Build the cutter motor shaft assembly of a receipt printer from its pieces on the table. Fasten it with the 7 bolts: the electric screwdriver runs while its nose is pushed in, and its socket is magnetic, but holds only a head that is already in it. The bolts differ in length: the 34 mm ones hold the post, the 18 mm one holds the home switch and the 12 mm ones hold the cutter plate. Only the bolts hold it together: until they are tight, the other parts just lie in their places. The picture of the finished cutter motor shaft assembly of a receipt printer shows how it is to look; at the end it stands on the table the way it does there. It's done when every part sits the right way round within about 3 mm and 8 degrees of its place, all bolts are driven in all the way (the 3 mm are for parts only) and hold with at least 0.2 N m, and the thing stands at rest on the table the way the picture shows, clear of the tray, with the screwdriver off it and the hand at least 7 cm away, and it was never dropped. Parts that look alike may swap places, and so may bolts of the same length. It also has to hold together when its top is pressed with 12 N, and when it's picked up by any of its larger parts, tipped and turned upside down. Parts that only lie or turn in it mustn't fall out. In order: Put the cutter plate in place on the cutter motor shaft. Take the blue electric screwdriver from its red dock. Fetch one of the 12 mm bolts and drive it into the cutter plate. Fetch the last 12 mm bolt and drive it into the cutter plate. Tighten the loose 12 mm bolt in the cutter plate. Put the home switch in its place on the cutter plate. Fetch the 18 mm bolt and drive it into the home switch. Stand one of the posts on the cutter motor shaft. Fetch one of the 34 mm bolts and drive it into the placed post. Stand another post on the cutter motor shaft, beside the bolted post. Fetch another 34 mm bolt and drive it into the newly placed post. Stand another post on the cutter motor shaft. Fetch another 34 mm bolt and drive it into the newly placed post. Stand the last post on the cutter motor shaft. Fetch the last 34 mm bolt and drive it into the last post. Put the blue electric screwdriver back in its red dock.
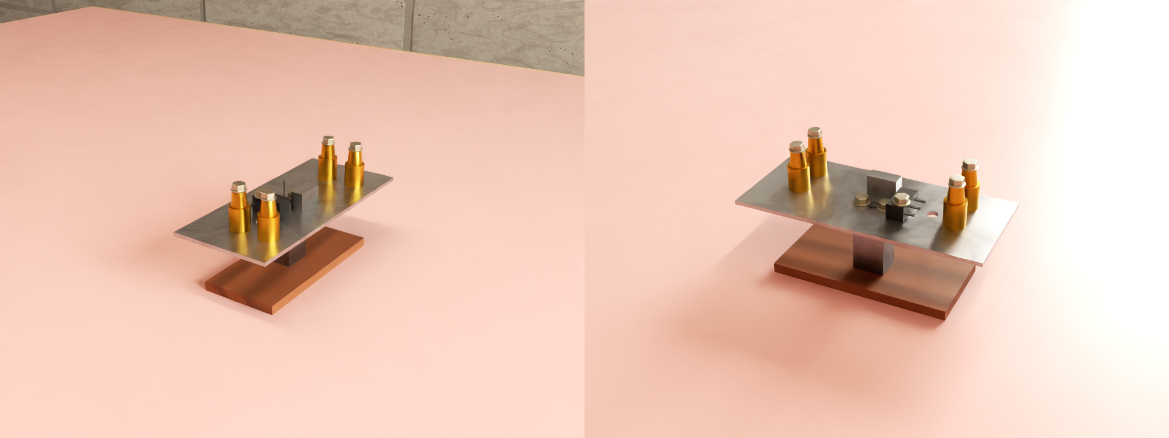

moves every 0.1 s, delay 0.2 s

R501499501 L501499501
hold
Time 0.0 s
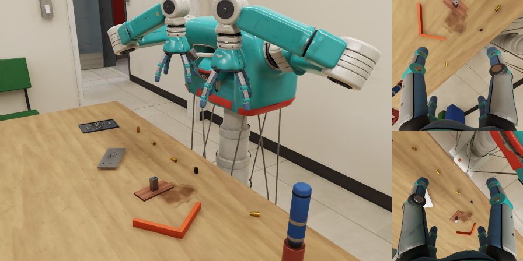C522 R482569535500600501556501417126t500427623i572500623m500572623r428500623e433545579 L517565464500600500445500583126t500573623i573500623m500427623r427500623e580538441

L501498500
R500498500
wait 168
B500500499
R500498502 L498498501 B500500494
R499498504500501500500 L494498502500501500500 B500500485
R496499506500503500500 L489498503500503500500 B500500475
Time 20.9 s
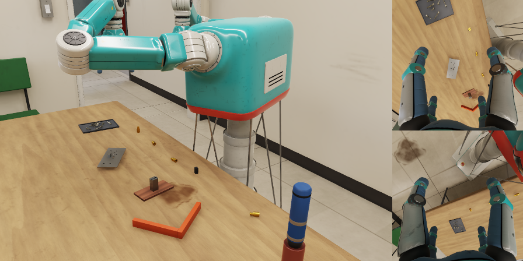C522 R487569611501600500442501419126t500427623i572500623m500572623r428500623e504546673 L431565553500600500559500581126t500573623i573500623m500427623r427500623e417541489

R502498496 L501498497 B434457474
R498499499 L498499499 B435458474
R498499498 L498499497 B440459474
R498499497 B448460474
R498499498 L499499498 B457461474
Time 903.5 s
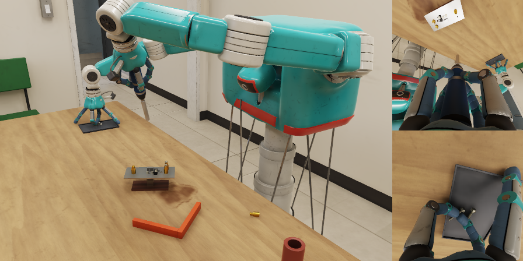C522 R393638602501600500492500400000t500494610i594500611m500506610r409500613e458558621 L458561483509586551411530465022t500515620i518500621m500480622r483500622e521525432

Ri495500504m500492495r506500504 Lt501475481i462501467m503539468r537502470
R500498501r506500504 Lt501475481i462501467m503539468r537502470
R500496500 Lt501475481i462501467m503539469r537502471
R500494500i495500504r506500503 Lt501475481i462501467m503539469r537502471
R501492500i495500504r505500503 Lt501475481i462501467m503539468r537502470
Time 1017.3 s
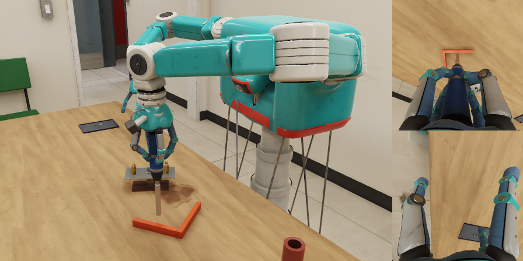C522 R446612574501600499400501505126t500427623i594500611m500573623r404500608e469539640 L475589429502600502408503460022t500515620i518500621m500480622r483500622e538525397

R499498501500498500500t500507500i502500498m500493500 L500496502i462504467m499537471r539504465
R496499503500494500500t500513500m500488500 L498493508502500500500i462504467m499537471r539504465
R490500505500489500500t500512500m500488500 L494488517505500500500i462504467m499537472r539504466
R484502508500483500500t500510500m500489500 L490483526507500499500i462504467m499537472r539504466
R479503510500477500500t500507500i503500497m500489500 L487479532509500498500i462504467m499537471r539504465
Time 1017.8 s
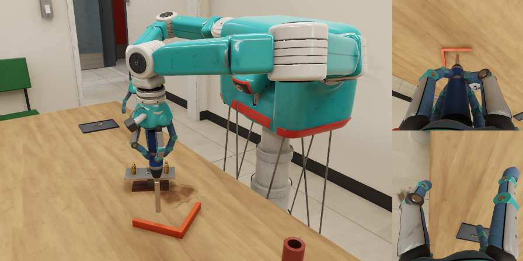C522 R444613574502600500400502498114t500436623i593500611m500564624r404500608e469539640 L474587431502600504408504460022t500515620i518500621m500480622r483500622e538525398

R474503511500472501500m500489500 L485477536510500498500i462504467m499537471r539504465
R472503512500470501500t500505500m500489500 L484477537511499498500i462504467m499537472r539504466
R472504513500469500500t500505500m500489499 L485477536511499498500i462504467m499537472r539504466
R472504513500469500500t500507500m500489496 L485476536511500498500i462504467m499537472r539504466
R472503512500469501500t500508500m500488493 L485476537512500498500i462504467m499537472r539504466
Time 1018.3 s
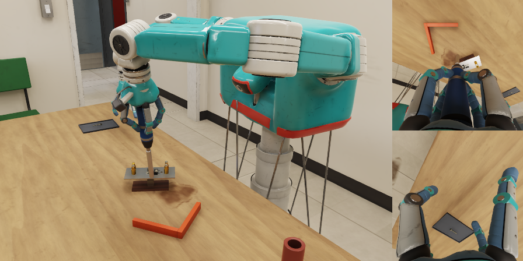C522 R431615580501600500412501452089t500446623i593500611m500549623r404500608e469541639 L466577450506597522409514461022t500515620i518500621m500480622r483500622e529525405

R472502511499469501500t500508500m500487489 L485478538511500498500i462504467m499537472r539504466
R472502511500469500500t500508498m500488491 L485478537511500499500i462504467m499537472r539504466
R473503512500470500500t500508495m500489494 L487478534510500499500i462504467m499537472r539504466
R473503513500469501500t500510492m500490498 L489481530509500499500i462504467m499537472r539504466
R473504513500469501500t500511489m500488499e492504489 L491485524507500499500i462504467m499537472r539504466
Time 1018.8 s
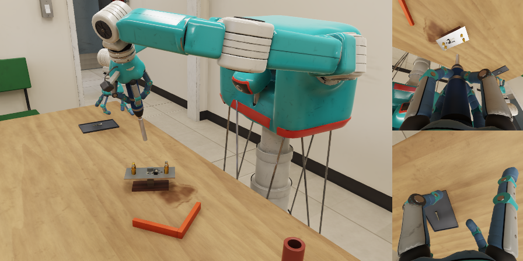C522 R415618586502600500453501412059t500458622i593500611m500530612r404500608e466544636 L457566470509590542410526465022t500515620i518500621m500480622r483500622e519525417

R472505512500469501500t500511492m500488500 L494490516505500499500i462504467m499537472r539504466
R473506511500470501500t500509496m500488500 L497493509i462504467m499537472r539504466
R474506511500471501500t500506499m500495500 L500496504501499500500i462504467m499537472r539504466
R477505510500474501500t500505500m500495500 Li462504467m499537472r539504466
R481506509500478501500t500505499 Li462504467m499537472r539504466
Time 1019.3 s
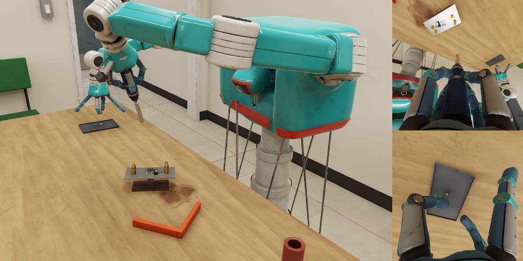C522 R400622593501600500508500400028t500473612i593500611m500515612r404500608e461548629 L453560480511586550410530468022t500515620i518500621m500480622r483500622e514525426

R487507507501484500500t500509500 Li462504467m499537472r539504466
R493507504501491500500t500507499m500497498 Li462504467m499537472r539504466
R497505502500496501500t500507496i502500498m500488492r503500502 Li462504467m499537472r539504466
Rt500512491i499500500m500480483r505500504 Li462504467m499537472r539504466
Rt500515488i497500502m500477478r505500504 Li462504467m499537472r539504466
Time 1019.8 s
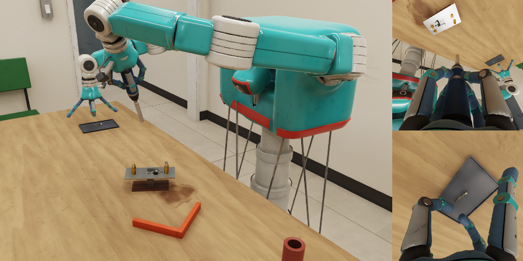C522 R392626596501600501537500407014t500483611i593500611m500511611r404500608e458553621 L453561480511586550411531467022t500515620i518500621m500480622r483500622e514525426

Rt500511493i496500503m500486488r505500504 Li462504467m499537472r539504466
Rt500507497i497500502m500493495r505500504 Li462504467m499537472r539504466
Rt500504499i498500501m500497498r505500504 Li462504467m499537472r539504466
Rt500499505i509500493m500511507r494500495 Li462504467m499537472r539504466
Li462504467m499537472r539504466
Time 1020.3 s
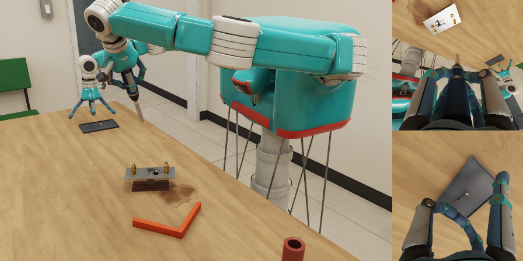C522 R392626596500600500538500407000t500490606i585500617m500500604r411500614e458553621 L453561480511586550411531467022t500515620i518500621m500480622r483500622e514525426

Ri510500492 Li462504467m499537472r539504466
Ri504500496m500505503 Li462504467m499537472r539504466
Ri503500497 Li462504467m499537472r539504466
Ri502500498 Li462504467m499537472r539504466
Li462504467m499537472r539504466
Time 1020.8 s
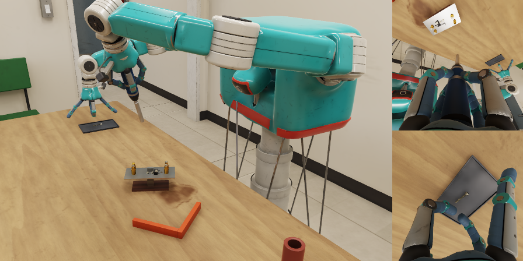C522 R392626596500600500538500407008t500489611i591500613m500510611r404500609e458553621 L453561480511586550411531467022t500515620i518500621m500480622r483500622e514525426

Li462504467m499537472r539504466
Li462504467m499537472r539504466
Li462504467m499537472r539504466
Li462504467m499537472r539504466
Li462504467m499537472r539504465
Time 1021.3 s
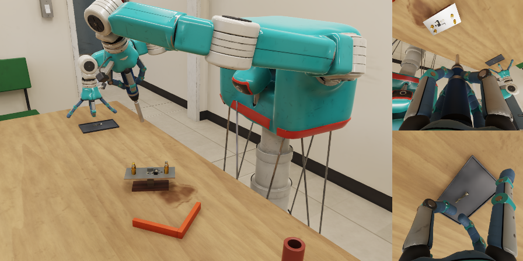C522 R392626596500600500538500407008t500489611i590500614m500510611r404500609e458553622 L453561480511586550410531467022t500515620i518500621m500480622r483500622e514525426

Li462504467m499537472r539504465
Li462504467m499537472r539504465
Li462504467m499537472r539504466
Li462504467m499537472r539504465
Li462504467m499537472r539504465
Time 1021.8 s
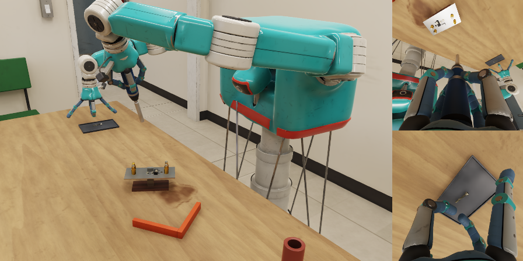C522 R392626596500600500538500407008t500489611i590500614m500510611r404500609e458553622 L453561480511586550410531467022t500515620i518500621m500480622r483500622e514525426

Li462504467m499537472r539504465
Li462504467m499537472r539504465
Li462504467m499537472r539504465
Li462504467m499537472r539504465
Li462504467m499537472r539504465
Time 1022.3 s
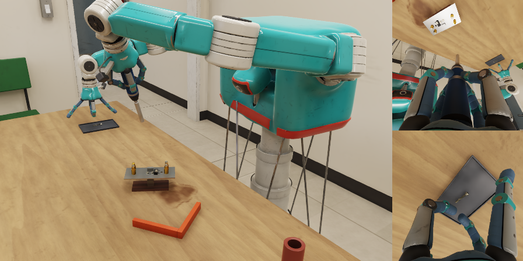C522 R392626596500600500538500407008t500489611i590500614m500510611r404500609e458553622 L453561480511586550410531467022t500515620i518500621m500480622r483500622e514525426

Li462504467m499537472r539504465
Li462504467m499537472r539504465
Li462504467m499537472r539504465
Li462504467m499537472r539504465
Li462504467m499537472r539504465
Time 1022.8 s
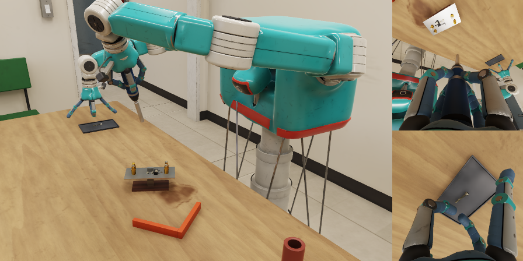C522 R392626596500600500538500407008t500489611i590500614m500510611r404500609e458553622 L453561480511586550410531467022t500515620i518500621m500480622r483500622e514525426

Li462504467m499537472r539504465
Li462504467m499537472r539504465
Li462504467m499537472r539504465
Li462504467m499537472r539504465
Li462504467m499537472r539504465
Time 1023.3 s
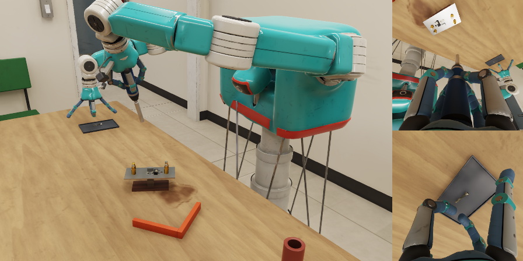C522 R392626596500600500538500407008t500489611i590500614m500510611r404500609e458553622 L453561480511586550410531467022t500515620i518500621m500480622r483500622e514525426

Li462504467m499537472r539504465
Li462504467m499537472r539504465
Li462504467m499537472r539504465
Li462504467m499536472r539504465
Li462504467m499536472r539504465
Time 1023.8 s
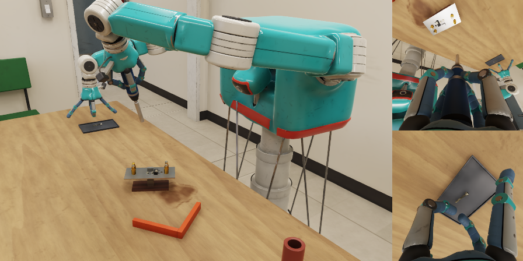C522 R392626596500600500538500407008t500489611i590500614m500510611r404500609e458553622 L453561480511586550410531467022t500515620i518500621m500480622r483500622e514525426

Li462504467m499536472r539504465
Li462504467r539504466
Li462504467r539504466
Li462504467r539504466
Li462504467r539504466
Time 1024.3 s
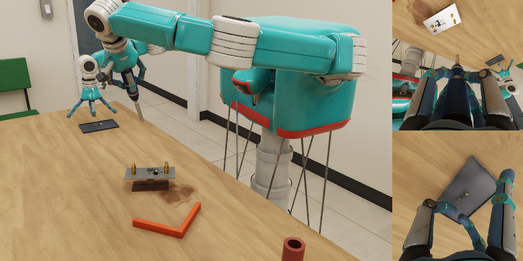C522 R392626596500600500538500407008t500489611i590500614m500510611r404500609e458553622 L453561480511586550410531468022t500515620i518500621m500480622r483500622e514525426

R502502501 Li462504467m499536473r539504466
R506510502500501500500 Li462504467m499536473r539504466
R509517502500502500500 Li462504467m499536473r539504466
R508521503500502500500 Li462504467r539504466
R507520502500502500500 Li462504467r539504466
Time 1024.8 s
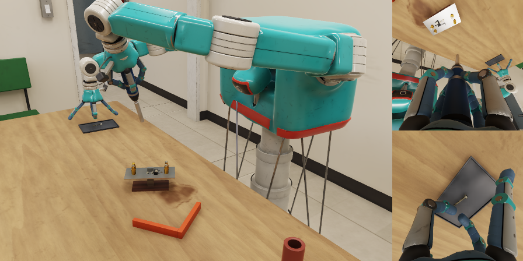C522 R393630597500600501537500407008t500489611i590500614m500510611r404500609e458554622 L453561480511586550410531468022t500515620i518500621m500480622r483500622e514525426

R504514501 Li462504467m499536473r539504466
R502507500 Li462504467m499536473r539504466
Li462504467m499536473r539504466
Li462504467m499536473r539504466
Li462504467m499536473r539504466
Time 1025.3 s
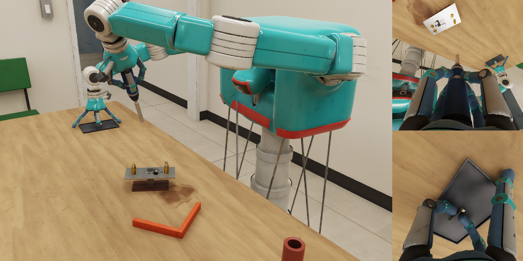C522 R395638597500600501535500406008t500489611i590500614m500510611r404500609e459559622 L453561480511586550410531467022t500515620i518500621m500480622r483500622e514525426

Li462504467m499536473r539504466
R500499500 Li462504467m499536473r539504466
Li462504467m499536473r539504466
R501499501 Li462504467m499536473r539504466
Li462504467m499536473r539504466
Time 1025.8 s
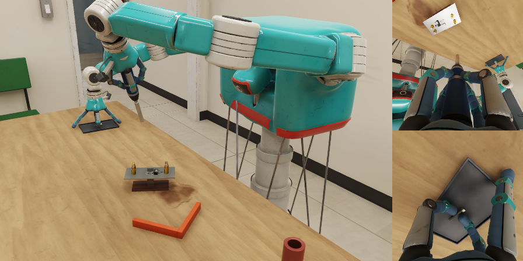C522 R395638597500600501535500406008t500489611i590500614m500510611r404500609e459559622 L454561480511586550410531468022t500515620i518500621m500480622r483500622e514525426

Li462504467m499536473r539504466
Li462504467m499536473r539504466
Rt500500501 Li462504467m499536473r539504466
Rm500501501 Li462504467m499536473r539504466
Li462504467m499536473r539504466
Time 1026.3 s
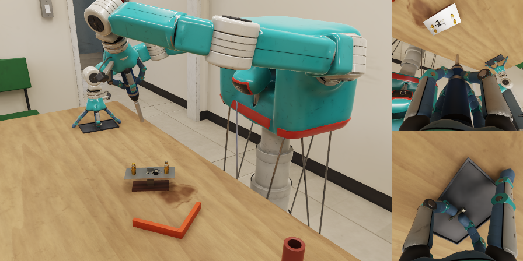C522 R395638597500600501535500406008t500489611i590500614m500510611r404500609e459559622 L453561480511586550410531468022t500515620i518500621m500480622r483500622e514525426

R501500500 Li462504467m499536473r539504466
Li462504467m499536473r539504466
Li462504467m499536473r539504466
Li462504467m499536473r539504466
Rt500505500i506500495m500495500 Li462504467m499536473r539504466
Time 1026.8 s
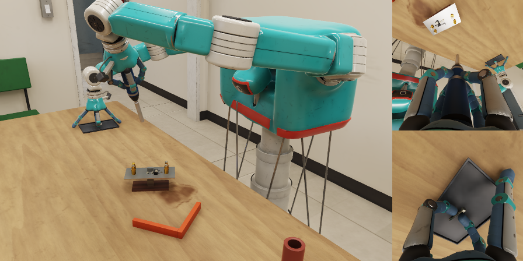C522 R395638597500600501535500406007t500490611i590500614m500510611r404500609e459559622 L454561480511586550410531468022t500515620i518500621m500480622r483500622e514525426

Li462504467m499536473r539504466
Rt500505500 Li462504467m499536473r539504466
Rt500501500m500499500 Li462504467m499536473r539504466
Rt500501499i501500499m500497498r501500501 Lt500475481i462504467m499536473r539504465
Rt500503497i498500502m500494495r503500503 Li462504467m499536473r539504465
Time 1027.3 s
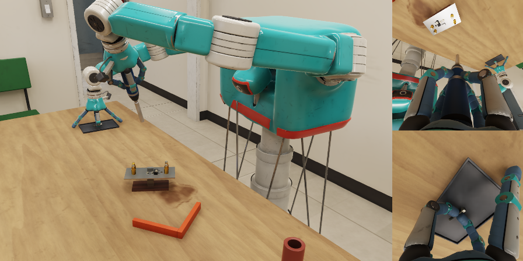C522 R395638597500600501535500406000t500494611i595500609m500507611r404500609e459559622 L454561480511586550410531468022t500515620i518500621m500480622r483500622e514525426

Rt500505496i494500505m500492494r505500504 Li462504467m499536473r539504466
Rr505500504 Li462504467m499536473r539504466
Rt500503498i494500505m500495497r505500504 Li462504467m499536473r539504466
Rt500502499i496500503m500496498r505500504 Li462504467m499536473r539504466
Rr506500504 Li462504467m499536473r539504466
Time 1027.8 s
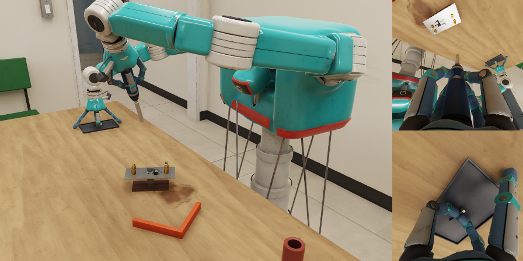C522 R395638597500600501535500406000t500495610i591500613m500506610r409500612e459559622 L454561480511586550410531468022t500515620i518500621m500480622r483500622e514525426

R500498500i499500500 Li462504467m499536473r539504466
R501496500i499500500 Li462504467m499536473r539504466
R501493501i498500501r504500503 Li462504467m499536473r539504466
R501491501t500503498i495500503m500495497r504500503 Li462504467m499536473r539504465
R500490500t500504498i495500503m500494496r505500503 Li462504467m499536473r539504465
